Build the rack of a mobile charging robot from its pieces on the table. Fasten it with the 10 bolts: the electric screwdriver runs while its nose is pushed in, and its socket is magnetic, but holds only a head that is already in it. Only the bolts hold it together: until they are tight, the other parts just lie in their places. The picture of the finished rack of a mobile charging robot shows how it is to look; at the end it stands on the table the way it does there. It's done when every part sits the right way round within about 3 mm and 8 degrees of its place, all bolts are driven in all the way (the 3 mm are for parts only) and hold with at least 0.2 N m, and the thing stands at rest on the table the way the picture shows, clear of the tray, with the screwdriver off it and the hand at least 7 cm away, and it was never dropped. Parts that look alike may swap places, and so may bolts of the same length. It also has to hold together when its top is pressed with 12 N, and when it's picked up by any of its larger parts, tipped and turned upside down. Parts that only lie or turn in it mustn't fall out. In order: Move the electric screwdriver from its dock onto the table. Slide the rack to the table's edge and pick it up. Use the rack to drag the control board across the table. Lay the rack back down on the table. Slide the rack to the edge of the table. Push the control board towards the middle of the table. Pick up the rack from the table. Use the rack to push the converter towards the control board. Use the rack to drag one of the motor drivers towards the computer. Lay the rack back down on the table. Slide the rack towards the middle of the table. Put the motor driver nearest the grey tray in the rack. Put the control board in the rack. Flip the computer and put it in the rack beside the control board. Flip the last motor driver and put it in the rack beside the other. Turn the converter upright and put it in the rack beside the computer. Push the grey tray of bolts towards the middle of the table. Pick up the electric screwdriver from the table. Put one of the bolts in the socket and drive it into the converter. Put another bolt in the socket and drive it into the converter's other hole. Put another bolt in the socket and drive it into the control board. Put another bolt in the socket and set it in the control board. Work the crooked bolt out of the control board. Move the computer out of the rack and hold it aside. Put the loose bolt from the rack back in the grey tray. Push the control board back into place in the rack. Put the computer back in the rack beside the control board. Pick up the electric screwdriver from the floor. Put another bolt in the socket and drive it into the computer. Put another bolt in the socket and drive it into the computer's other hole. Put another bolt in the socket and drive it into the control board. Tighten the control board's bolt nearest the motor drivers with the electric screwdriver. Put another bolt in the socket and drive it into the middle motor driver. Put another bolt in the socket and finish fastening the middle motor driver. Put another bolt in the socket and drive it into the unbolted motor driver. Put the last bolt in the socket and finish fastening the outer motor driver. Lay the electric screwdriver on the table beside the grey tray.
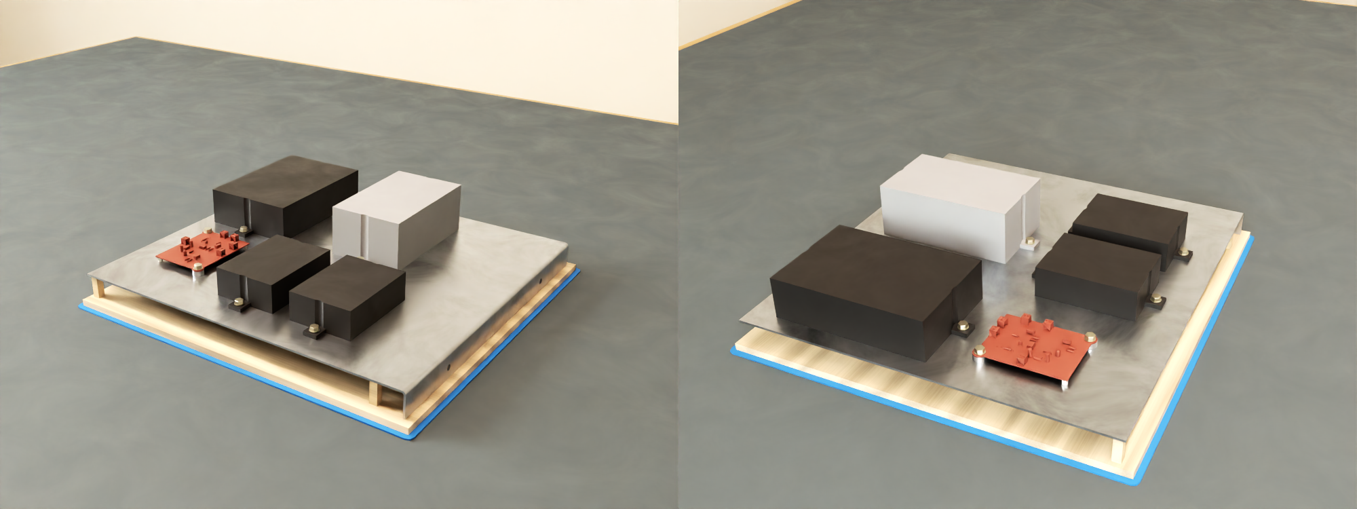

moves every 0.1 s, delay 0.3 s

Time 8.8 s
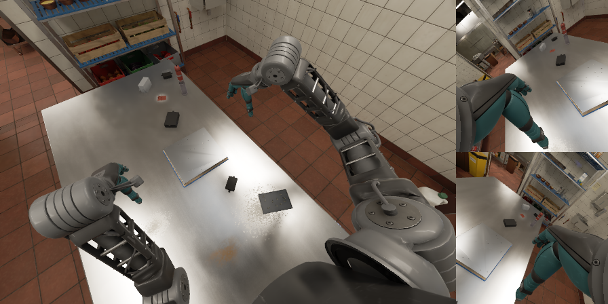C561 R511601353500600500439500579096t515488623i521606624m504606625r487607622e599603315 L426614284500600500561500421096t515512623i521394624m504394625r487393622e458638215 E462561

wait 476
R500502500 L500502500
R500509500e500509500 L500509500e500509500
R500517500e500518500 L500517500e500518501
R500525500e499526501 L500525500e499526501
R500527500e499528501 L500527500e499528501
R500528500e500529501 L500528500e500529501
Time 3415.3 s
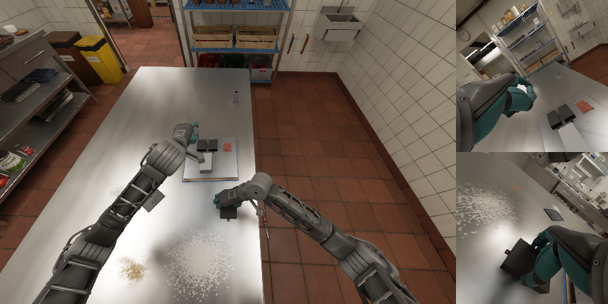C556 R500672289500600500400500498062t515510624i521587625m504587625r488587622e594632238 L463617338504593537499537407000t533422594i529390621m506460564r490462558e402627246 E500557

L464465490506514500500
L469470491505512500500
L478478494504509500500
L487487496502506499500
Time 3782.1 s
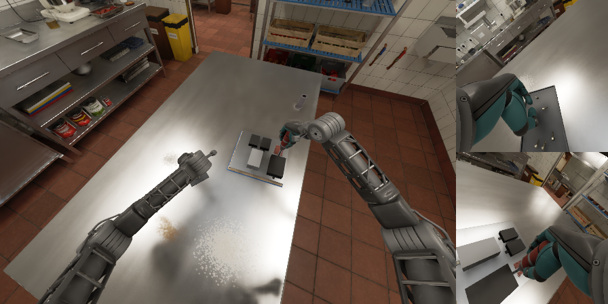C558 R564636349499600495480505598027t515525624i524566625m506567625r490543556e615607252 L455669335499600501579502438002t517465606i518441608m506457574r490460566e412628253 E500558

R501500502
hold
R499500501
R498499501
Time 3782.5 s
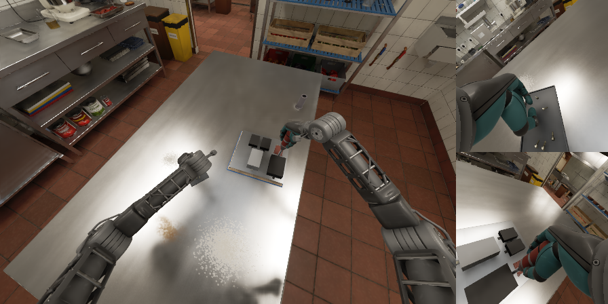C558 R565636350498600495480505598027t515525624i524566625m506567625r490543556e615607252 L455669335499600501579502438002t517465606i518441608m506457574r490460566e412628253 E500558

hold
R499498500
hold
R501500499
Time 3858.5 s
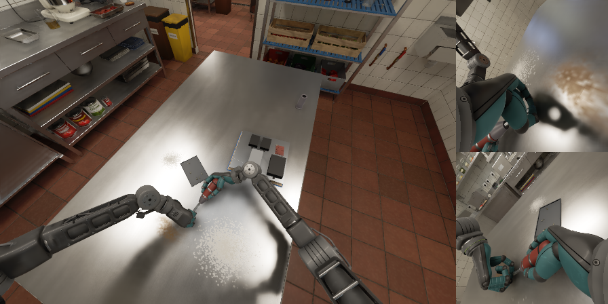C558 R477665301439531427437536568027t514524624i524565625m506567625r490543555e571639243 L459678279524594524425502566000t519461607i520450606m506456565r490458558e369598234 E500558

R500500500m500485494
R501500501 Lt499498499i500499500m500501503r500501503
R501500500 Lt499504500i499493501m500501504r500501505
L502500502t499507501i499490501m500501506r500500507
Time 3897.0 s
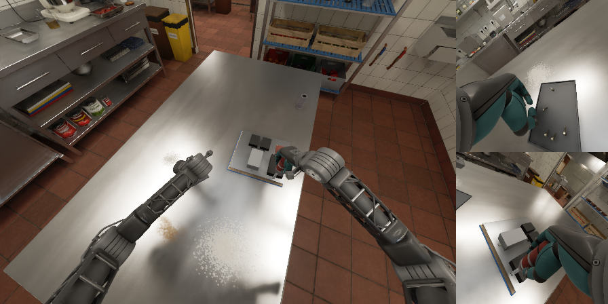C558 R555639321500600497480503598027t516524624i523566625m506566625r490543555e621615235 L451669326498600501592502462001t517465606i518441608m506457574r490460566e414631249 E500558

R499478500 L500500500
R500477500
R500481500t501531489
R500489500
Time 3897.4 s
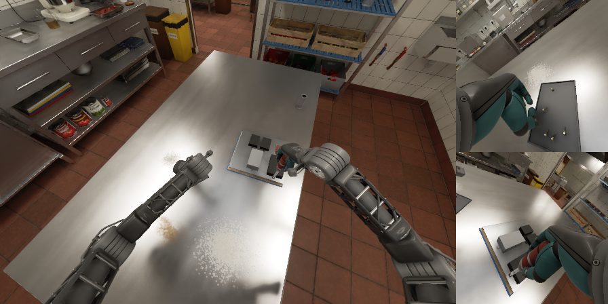C558 R554633321500600498480502598027t517524624i523566625m506566625r490543555e621614237 L451669326498600501592502462001t517465606i518441608m506457574r490460566e414631249 E500558

hold
R500499500
hold
hold
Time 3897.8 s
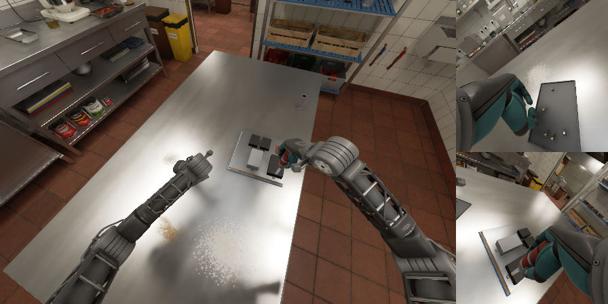C558 R554627321500600498480502598027t516524624i523565625m506566625r490543555e620613240 L451669326498600501592502462001t517465606i518441608m506457574r490460566e414631249 E500558

Rt501531489
hold
hold
hold
hold
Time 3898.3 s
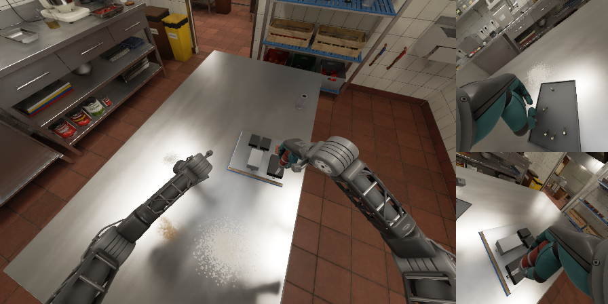C558 R554627321500600498480502598027t516524624i523565625m506566625r490543555e620613240 L451669326498600501592502462001t517465606i518441608m506457574r490460566e414631249 E500558

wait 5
Rt501531490
hold
hold
Rt501531489i498486496
hold
hold
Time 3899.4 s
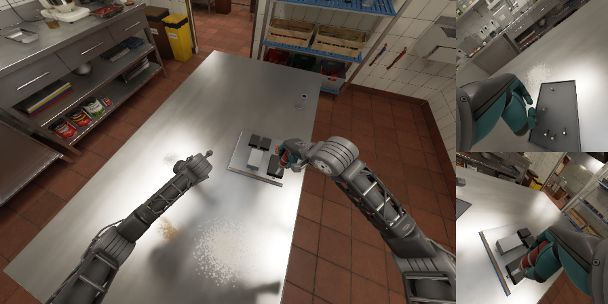C558 R554627321500600498480502598027t515524624i523565625m506566625r490543555e620613240 L451669326498600501592502462001t517465606i518441608m506457574r490460566e414631249 E500558

hold
hold
hold
hold
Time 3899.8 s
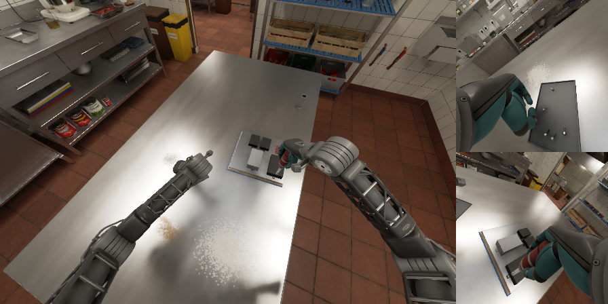C558 R554627321500600498480502598027t514524624i523565625m506566626r490543555e620613240 L451669326498600501592502462001t517465606i518441608m506457574r490460566e414631249 E500558

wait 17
Rm500485493
hold
hold
hold
hold
hold
hold
hold
Rt503531489
hold
hold
hold
hold
hold
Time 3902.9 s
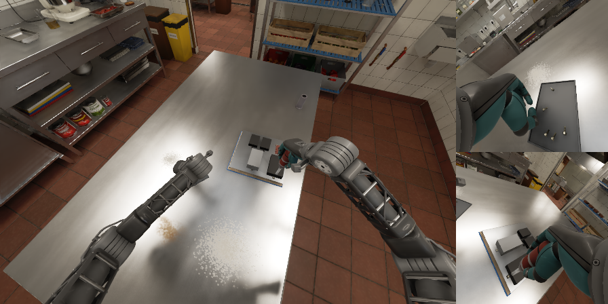C558 R554627321500600498480502598027t514524624i523565625m506566625r490543555e620613240 L451669326498600501592502462001t517465606i518441608m506457574r490460566e414631249 E500558

hold
hold
hold
hold
hold
hold
hold
hold
hold
hold
hold
hold
hold
hold
hold
hold
hold
hold
hold
hold
hold
hold
hold
hold
hold
hold
hold
hold
hold
hold
hold
hold
hold
hold
hold
Rt503531489
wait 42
R504498506
R510495515
R518492527
R524491536
R527493542500500501500
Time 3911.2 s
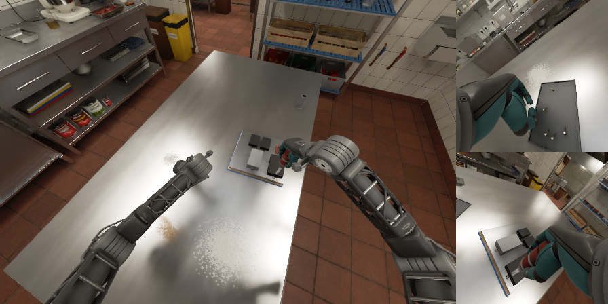C558 R555626322500600497480502598027t515524624i523565625m506566625r490543555e620613240 L451669326498600501592502462001t517465606i518441608m506457574r490460566e414631249 E500558

R528496544
R527501541
R524505536500500500500
R518513526
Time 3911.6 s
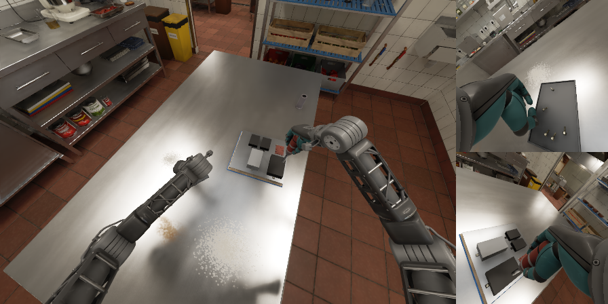C558 R565624337499600497480503598027t515524624i523565625m506566625r490543555e619610245 L451669326498600501592502462001t517465606i518441608m506457574r490460566e414631249 E500558

R511521515
R506525507
R503524504
R502516503
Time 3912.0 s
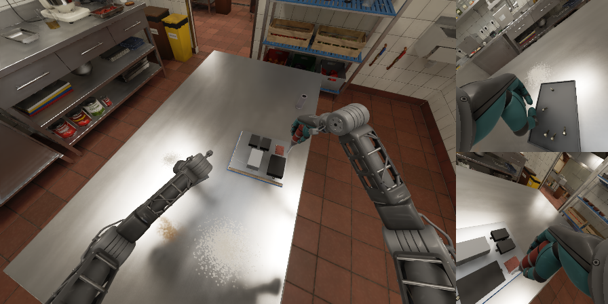C558 R574628350498600496480503598027t515524624i523565625m506566625r490543555e615609251 L451669326498600501592502462001t517465606i518441608m506457574r490460566e414631249 E500558

hold
hold
hold
hold
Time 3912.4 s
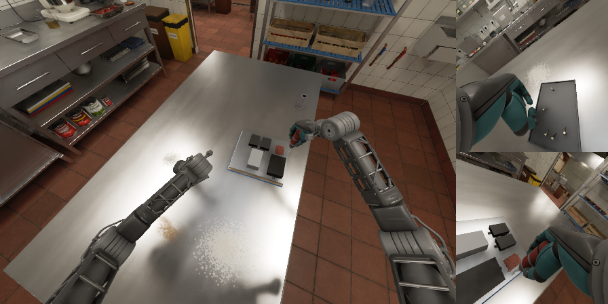C558 R575636352499600497480503598027t515524624i523565625m506566625r490543555e614611250 L451669326498600501592502462001t517465606i518441608m506457574r490460566e414631249 E500558

hold
hold
hold
hold
hold
hold
hold
hold
hold
hold
hold
hold
hold
hold
Ri498485495
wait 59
R500502501
R500505501
R500506501
R500505501
R500503500
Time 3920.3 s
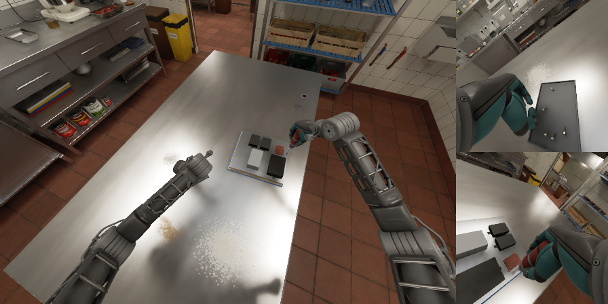C558 R575636352499600497480503598027t515524624i523565625m506566625r490543555e614611249 L451669326498600501592502462001t517465606i518441608m506457574r490460566e414631249 E500558

R500502500
hold
hold
hold
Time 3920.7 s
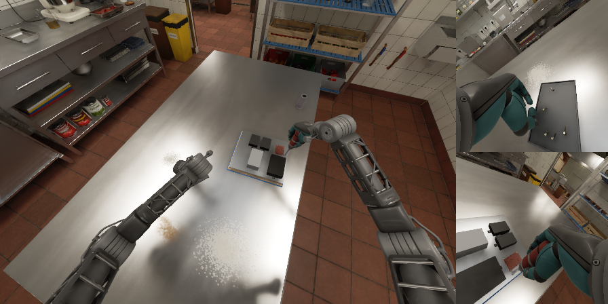C558 R575639352499600497480503598027t515524624i523565625m506566625r490543555e614612249 L451669326498600501592502462001t517465606i518441608m506457574r490460566e414631249 E500558

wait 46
Rt503531489
hold
hold
hold
hold
hold
hold
hold
R499499501
R498499501
hold
R498498500
hold
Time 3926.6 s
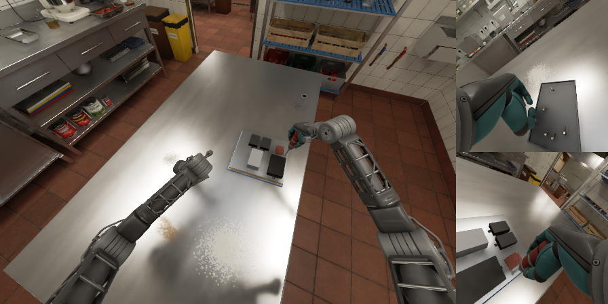C558 R575640352499600497480503598027t515524624i523565625m506566625r490543555e614612249 L451669326498600501592502462001t517465606i518441608m506457574r490460566e414631249 E500558

R498499501
R499499501
R499499501
R499498500
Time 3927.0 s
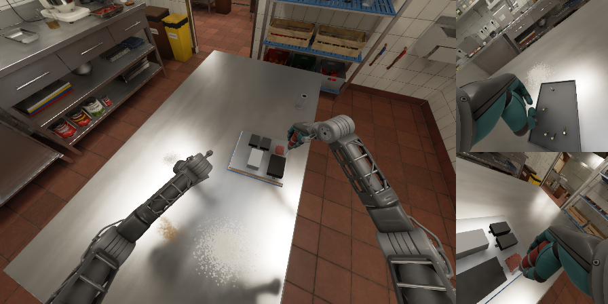C558 R574640352499600497480503598027t515524624i523565625m506566625r490543555e614612249 L451669326498600501592502462001t517465606i518441608m506457574r490460566e414631249 E500558

hold
R499499500
hold
R499499501
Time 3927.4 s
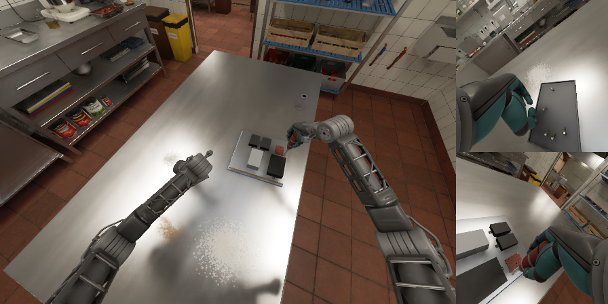C558 R574640352499600497480503598027t515524624i523565625m506566625r490543555e613612249 L451669326498600501592502462001t517465606i518441608m506457574r490460566e414631249 E500558

hold
R499498500
R499499500
R499499500
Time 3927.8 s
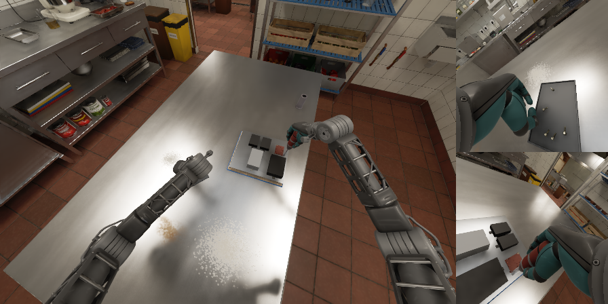C558 R573640352499600497480503598027t515524624i523565625m506566625r490543555e613613249 L451669326498600501592502462001t517465606i518441608m506457574r490460566e414631249 E500558

hold
hold
hold
hold
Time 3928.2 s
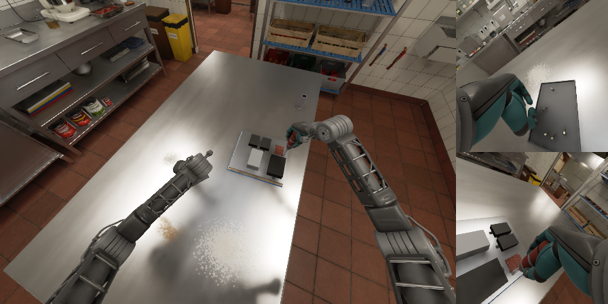C558 R573639352499600497480503598027t515524624i523565625m506566625r490543555e613613250 L451669326498600501592502462001t517465606i518441608m506457574r490460566e414631249 E500558

hold
hold
hold
hold
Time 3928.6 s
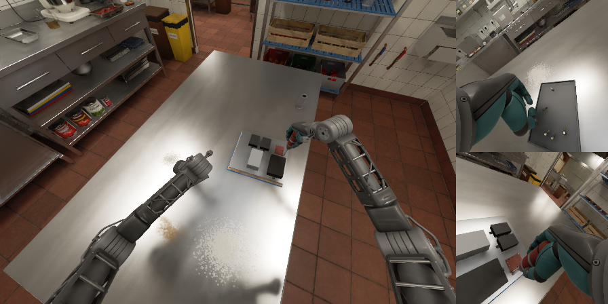C558 R573639352499600497480503598027t515524624i523565625m506566625r490543555e613613250 L451669326498600501592502462001t517465606i518441608m506457574r490460566e414631249 E500558

hold
hold
hold
hold
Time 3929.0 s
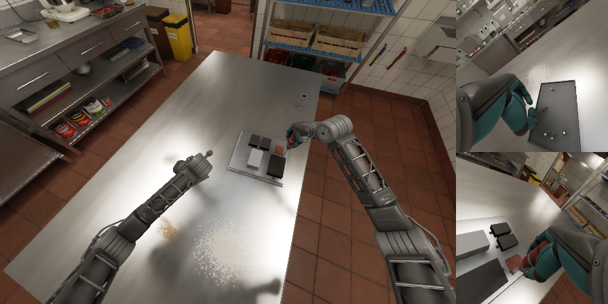C558 R573639352499600497480503598027t515524624i523565625m506566625r490543555e613613250 L451669326498600501592502462001t517465606i518441608m506457574r490460566e414631249 E500558

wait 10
R501499500
R502499500
R502499500
R503499501
R504498501
R504494501
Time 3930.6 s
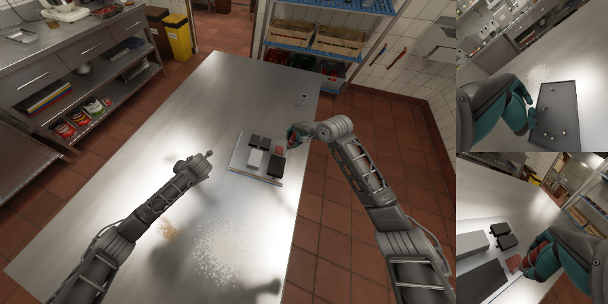C558 R573639352499600497480503598027t515524624i523565625m506566625r490543555e613612249 L451669326498600501592502462001t517465606i518441608m506457574r490460566e414631249 E500558

R503490500
R501486500
R500483500
R500481501
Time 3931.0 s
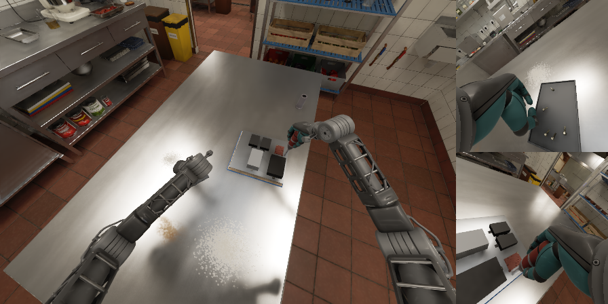C558 R574639352499600497480503598027t515524624i523565625m506566625r490543555e614612249 L451669326498600501592502462001t517465606i518441608m506457574r490460566e414631249 E500558

R501481501
R500486501
R500493500
hold
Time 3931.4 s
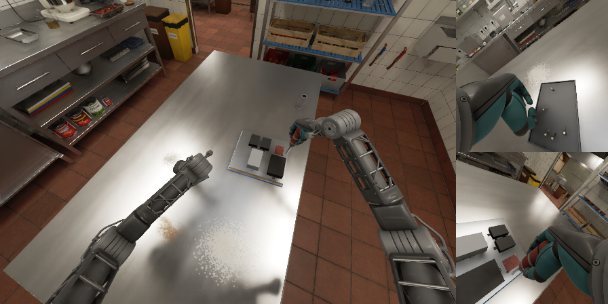C558 R574633352499600497480503598027t515524624i523565625m506566625r490543555e614610251 L451669326498600501592502462001t517465606i518441608m506457574r490460566e414631249 E500558

hold
hold
hold
hold
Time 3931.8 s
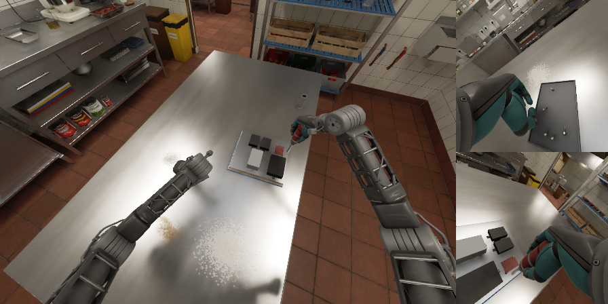C558 R574630352499600497480503598027t515524624i523565625m506566625r490543555e614609251 L451669326498600501592502462001t517465606i518441608m506457574r490460566e414631249 E500558

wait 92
Rt502531489
hold
hold
hold
hold
hold
hold
hold
hold
hold
hold
hold
Rt503531489
hold
hold
hold
hold
hold
hold
hold
hold
hold
hold
hold
hold
hold
hold
hold
hold
hold
hold
L501501501
L502507506
L504513510500501500500
L504516510
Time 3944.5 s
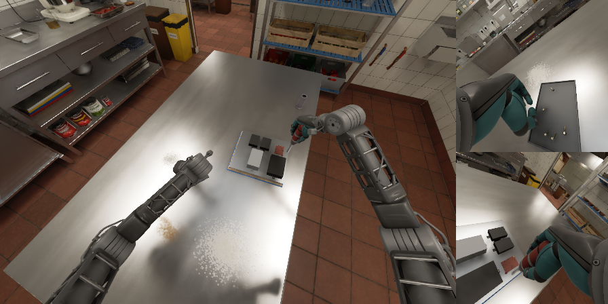C558 R575630352499600497480503598027t515524624i523565625m506566625r490543555e614609251 L451669326498600501592502462001t517465606i518441608m506457574r490460566e414631249 E500558

L504516508
L503514505
L502511502
L501506500
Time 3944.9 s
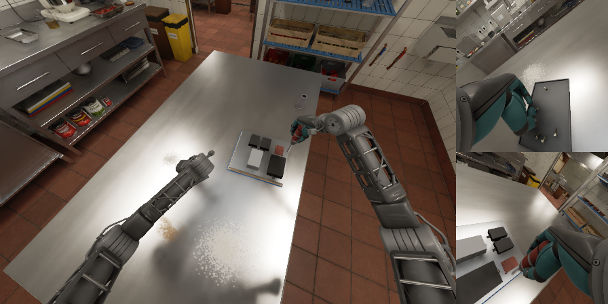C558 R575630352499600497480503598027t515524624i523565625m506566625r490543555e614609251 L452674329498600500592502461001t517465606i518441608m506457574r490460566e416631250 E500558

hold
hold
hold
hold
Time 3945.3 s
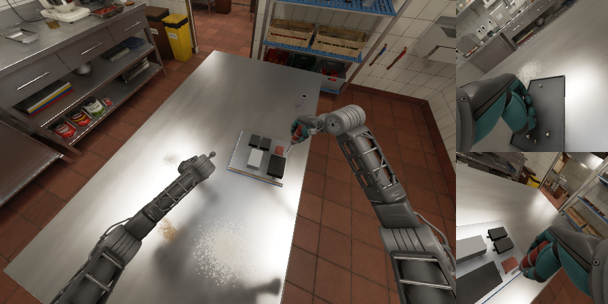C558 R574630352499600497480503598027t515524624i523565625m506566625r490543555e614609251 L453678330498600501592502461001t517465606i518441608m506457574r490460566e418632250 E500558

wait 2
Lt500495500i500505500
L500500500
L500499500
Lt500497500i500504500
Li500504500
Lt500497500
